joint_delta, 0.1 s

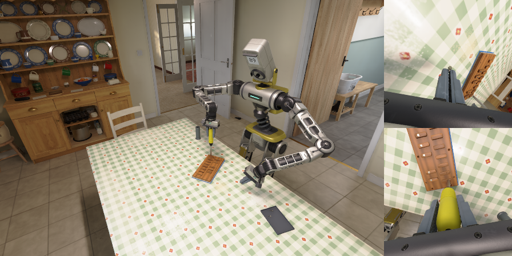R joints 84 37 -91 113 -96 88 45, 387 -114 208, 1 0 -100, 52 -86 1, 32. L joints 18 61 -43 101 -92 44 47, 416 234 64, 29 -57 -77, 45 -63 64, 2. Torso joints 460. Base. Camera 1138 885 936, -46 -76 -47, -84 54 -5

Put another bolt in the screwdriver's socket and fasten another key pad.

R495501497497495494497468 L499468489521487480305499 B500500500
